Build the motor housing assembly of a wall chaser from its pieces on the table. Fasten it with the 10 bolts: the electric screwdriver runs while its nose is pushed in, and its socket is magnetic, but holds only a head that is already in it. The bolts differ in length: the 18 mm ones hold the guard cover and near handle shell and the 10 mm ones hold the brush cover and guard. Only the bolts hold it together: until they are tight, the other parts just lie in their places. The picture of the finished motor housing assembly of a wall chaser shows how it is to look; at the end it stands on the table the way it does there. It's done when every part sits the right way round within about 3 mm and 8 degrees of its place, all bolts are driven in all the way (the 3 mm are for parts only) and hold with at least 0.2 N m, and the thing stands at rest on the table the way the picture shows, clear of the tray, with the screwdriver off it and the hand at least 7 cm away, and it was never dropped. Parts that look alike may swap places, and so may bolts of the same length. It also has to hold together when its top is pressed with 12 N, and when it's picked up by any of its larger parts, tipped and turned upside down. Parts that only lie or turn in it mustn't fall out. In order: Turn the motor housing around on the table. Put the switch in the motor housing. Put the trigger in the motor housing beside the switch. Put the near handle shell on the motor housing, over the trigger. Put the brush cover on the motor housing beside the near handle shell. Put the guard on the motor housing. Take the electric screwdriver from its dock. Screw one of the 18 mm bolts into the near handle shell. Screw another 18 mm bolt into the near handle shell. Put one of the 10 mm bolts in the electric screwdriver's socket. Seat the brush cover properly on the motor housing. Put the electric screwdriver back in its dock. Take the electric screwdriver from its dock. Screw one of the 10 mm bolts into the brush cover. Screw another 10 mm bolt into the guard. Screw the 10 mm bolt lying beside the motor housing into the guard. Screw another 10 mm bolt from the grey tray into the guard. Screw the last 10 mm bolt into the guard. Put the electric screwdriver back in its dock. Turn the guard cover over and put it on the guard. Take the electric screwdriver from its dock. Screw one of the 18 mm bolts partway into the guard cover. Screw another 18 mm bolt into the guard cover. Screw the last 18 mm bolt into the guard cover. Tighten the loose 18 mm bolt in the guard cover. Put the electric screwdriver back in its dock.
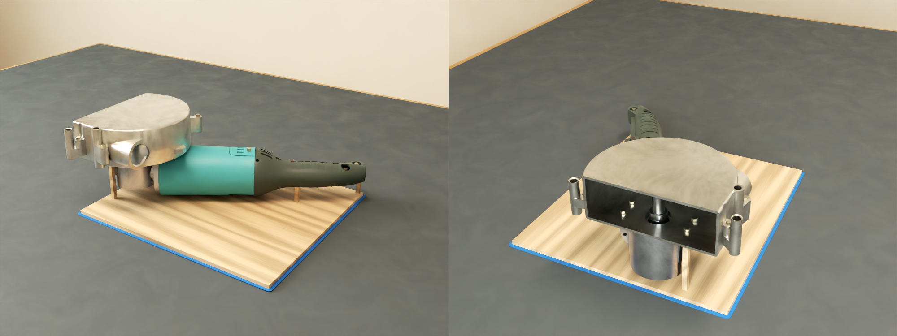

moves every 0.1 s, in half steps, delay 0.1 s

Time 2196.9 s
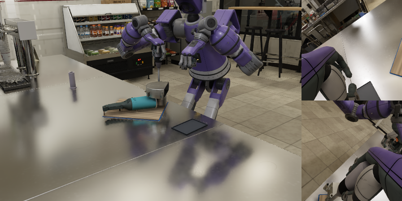C520 R509579634505600499576496435029t516522624i524566625m507566626r490543555e458577698 L542579563500600501576500565007t517469607i518437608m506457574r490460566e618579584

hold
R499502503
R499494503
R498488501
R499486498
R502482499
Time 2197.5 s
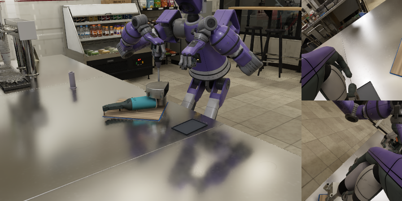C520 R509578634505600500576496435029t515522624i524566625m507566626r490543555e458576697 L542580563500600501576500565007t517469607i518437608m506457574r490460566e618579584

R502484499
R500484500
R498482501
R500482500
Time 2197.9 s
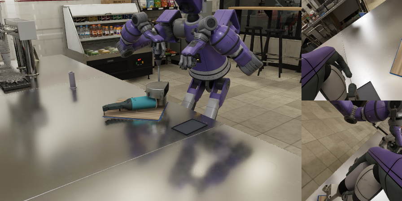C520 R509574634505600500576496435029t515522624i524566625m507566626r490543555e457574695 L542579563500600501576500565007t517469607i518437608m506457574r490460566e618579584

R500480500
R499482503
hold
R500496500
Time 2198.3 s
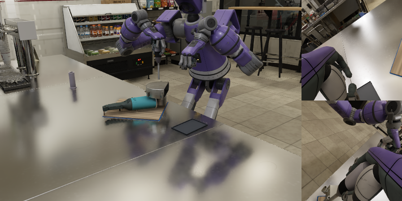C520 R509571634505600500576496435029t515522624i524566625m507566626r490543555e457572694 L542579563500600501576500565007t517469607i518437608m506457574r490460566e618579584

hold
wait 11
Ri498485495
hold
hold
